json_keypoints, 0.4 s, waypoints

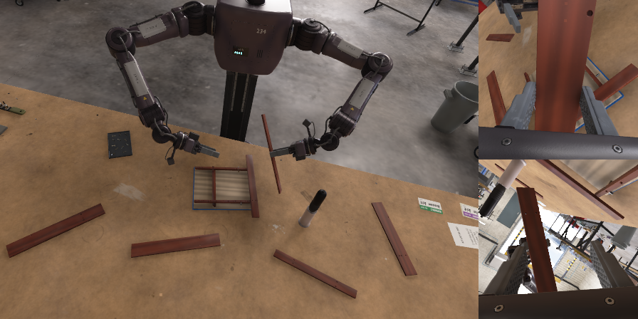R 487 -95 162, 1 95 -33, -75 -21 -63, 68. L 482 135 191, 0 -89 -46, -74 31 -60, 47. Base. Camera 1231 -79 1038, -63 7 -77, -4 99 12
{"right": {"points": [486.7, -208.3, 201.3, 520.5, -85.6, 189.6, 454.4, -104.1, 134.6]}, "left": {"points": [482.4, 241.5, 246.7, 457.6, 145.4, 171.3, 507.2, 124.6, 211.3]}, "base": [0.0, 0.0, 0.000]}

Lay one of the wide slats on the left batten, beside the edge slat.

{"right": {"points": [493.1, -181.0, 173.7, 517.3, -59.7, 206.0, 470.3, -62.4, 131.7]}, "left": {"points": [462.8, 166.7, 206.6, 446.2, 51.3, 164.8, 481.1, 44.5, 214.3]}, "base": [0.0, 0.2, 0.000]}
